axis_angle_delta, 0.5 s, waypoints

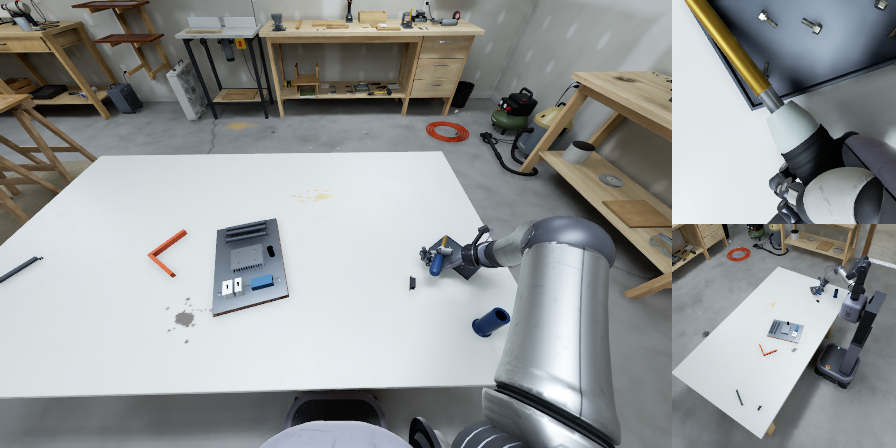R 539 -280 815, 57 82 -8, -20 4 -98, 0, tips 14 57 97, 18 61 105, 4 32 102, -10 45 101. Base. Head 0 50. Camera 128 -2 1419, 65 0 -76, 0 -100 0

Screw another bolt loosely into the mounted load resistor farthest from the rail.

position: -0.2 0.0 0.6; rotation: -0.60 0.16 0.79 0.4; thumb: 0.1 1.1 -0.7; index: 0.0 -0.8 -0.2; middle: 0.0 -0.2 -0.1; ring: 0.0 0.0 -0.1
base: 0.0 0.0 0.0
